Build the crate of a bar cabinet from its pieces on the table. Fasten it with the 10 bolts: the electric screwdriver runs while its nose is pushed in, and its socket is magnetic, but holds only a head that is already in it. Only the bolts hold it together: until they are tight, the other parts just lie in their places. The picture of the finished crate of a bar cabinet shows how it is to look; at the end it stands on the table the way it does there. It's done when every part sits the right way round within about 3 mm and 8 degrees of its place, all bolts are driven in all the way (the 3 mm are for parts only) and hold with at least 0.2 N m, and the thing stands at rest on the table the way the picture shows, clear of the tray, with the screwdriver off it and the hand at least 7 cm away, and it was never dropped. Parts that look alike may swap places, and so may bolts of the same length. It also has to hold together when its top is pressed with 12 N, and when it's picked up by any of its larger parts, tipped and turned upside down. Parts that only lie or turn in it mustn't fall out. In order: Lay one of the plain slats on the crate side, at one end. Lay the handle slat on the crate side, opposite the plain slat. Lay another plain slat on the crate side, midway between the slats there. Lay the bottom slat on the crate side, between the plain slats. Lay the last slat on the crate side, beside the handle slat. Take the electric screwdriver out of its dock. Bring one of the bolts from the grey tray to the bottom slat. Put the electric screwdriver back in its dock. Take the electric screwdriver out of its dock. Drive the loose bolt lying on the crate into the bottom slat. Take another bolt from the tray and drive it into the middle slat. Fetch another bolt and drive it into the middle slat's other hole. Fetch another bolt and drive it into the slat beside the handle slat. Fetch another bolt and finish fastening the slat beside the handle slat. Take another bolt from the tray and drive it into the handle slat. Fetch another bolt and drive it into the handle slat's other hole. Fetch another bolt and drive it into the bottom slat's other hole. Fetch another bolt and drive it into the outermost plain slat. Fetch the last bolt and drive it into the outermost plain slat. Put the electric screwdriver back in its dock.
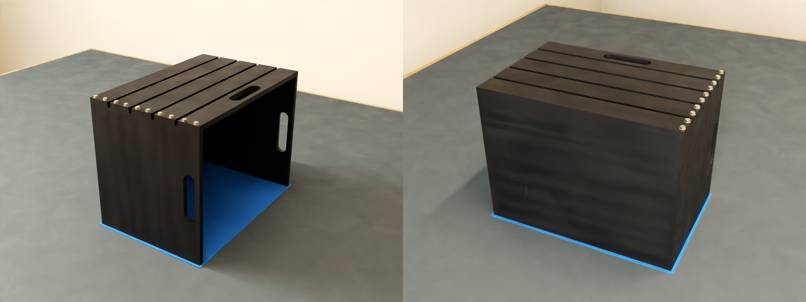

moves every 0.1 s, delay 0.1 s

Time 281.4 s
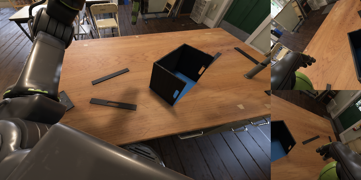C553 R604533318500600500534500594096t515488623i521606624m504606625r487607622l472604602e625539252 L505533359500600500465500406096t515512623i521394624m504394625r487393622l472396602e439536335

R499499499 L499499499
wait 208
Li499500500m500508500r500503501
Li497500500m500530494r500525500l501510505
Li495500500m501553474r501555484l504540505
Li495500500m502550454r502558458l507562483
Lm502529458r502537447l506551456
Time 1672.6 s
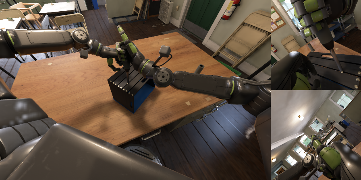C553 R476553337401490498499483598000t564595580i522534563m506532558r488529554l472542570e594561288 L483593354532594488407529478002t518466606i518441608m507457574r490460566l479461559e392536308

hold
hold
hold
hold
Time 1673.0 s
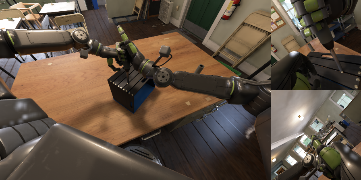C553 R476553337401490498499483598000t564595580i522534563m506532558r488529554l472542570e594561288 L484593354532594488407529478002t518466606i518441608m507457574r490460566l479461559e392536308

hold
hold
hold
hold
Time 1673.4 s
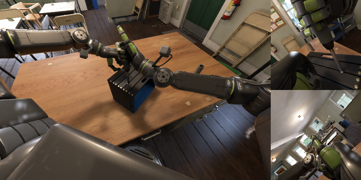C553 R476553337401490498499483598000t564595580i522534563m506532558r488529554l472542570e594561288 L483593354532594488407529478002t518466606i518441608m507457574r490460566l479461559e392536308

hold
hold
hold
hold
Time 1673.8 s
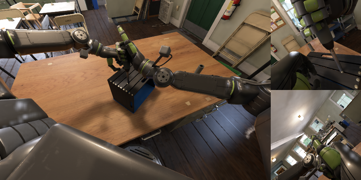C553 R476553337401490498499483598000t564595580i522534563m506532558r488529554l472542570e594561288 L483593354532594488407529478002t518466606i518441608m507457574r490460566l479461559e392536308

hold
R501499499
R501498499
R501497498
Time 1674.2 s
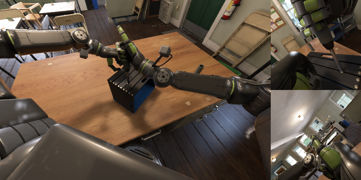C553 R476553337401490498499483598000t564595580i522534563m506532558r488529554l472542570e594561288 L483593354532594488407529478002t518466606i518441608m507457574r490460566l479461559e392536308

hold
R500496498
R500497498
R500498498
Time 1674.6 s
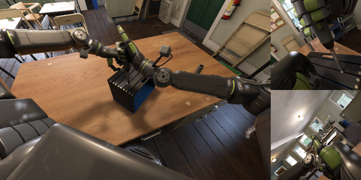C554 R476553337401489498499483599000t564595580i522534563m506532558r488529554l472542570e593561287 L483593354532594488407529478002t518466606i518441608m507457574r490460566l479461559e392536308

R500500499
R500500499
R501500499
R501500498
